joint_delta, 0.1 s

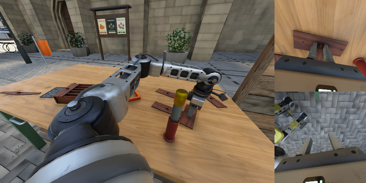R joints 149 61 -112 105 -55 113 -14, 332 -298 1031, 0 0 -100, 87 -50 0, 56. L joints 101 48 -105 87 -84 87 -24, 492 282 781, -4 6 -100, -88 -48 1, 23. Torso joints 232. Base. Head 64 31. Camera 79 81 1129, 38 77 -51, 90 -44 0

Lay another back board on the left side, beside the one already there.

L500500500500500500500477 B500500500
